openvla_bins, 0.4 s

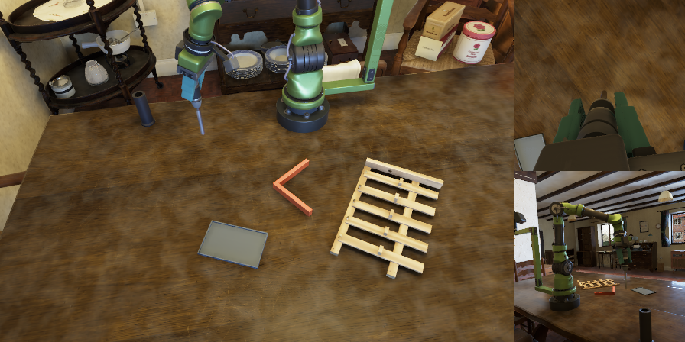R -160 -200 863, -26 57 78, 33 -71 62, 34. Camera 1508, -4 -67 -74

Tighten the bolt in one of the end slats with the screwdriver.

187 165 97 126 100 97 0
